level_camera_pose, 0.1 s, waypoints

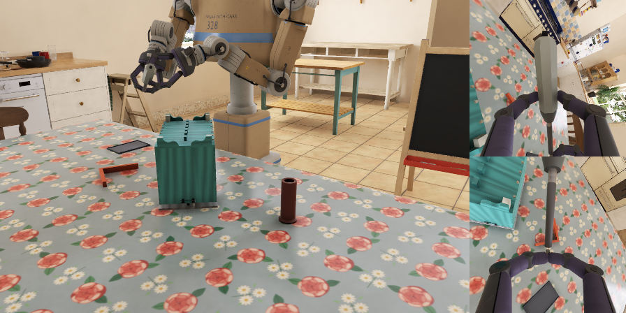R -314 229 1317, -25 83 -50, -91 -37 -16, 0, tips 0 -7 129, 0 7 130. L -259 158 1186, -84 32 -43, -46 -85 26, 23, tips 0 21 145, 0 -19 146. Base. Camera 494, 0 33 94, 100 1 0
R422557579475583450409463484000t500500500i500500500 L435540546416532457454415526023t500500500i500500500 B500500500

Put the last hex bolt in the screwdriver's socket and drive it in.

R422557579475583450409463483000t500504497i500493496 L435540548416532457454415526009t500475489i500539478
